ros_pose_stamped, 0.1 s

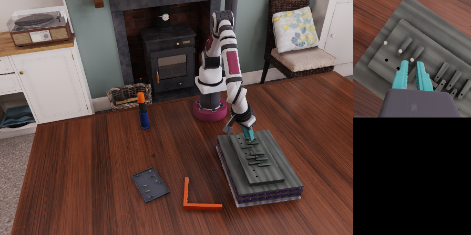R 379 19 895, -18 36 -92, 92 39 -3, 12. Camera 1127 -416 1604, -79 17 -59, 25 97 -5
pose: {position: {x: 0.3785, y: 0.0188, z: 0.8952}, orientation: {x: -0.542, y: -0.815, z: -0.101, w: 0.176}}
gripper: {position: 0.0121}

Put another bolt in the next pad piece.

pose: {position: {x: 0.3789, y: 0.0146, z: 0.8953}, orientation: {x: -0.548, y: -0.813, z: -0.089, w: 0.174}}
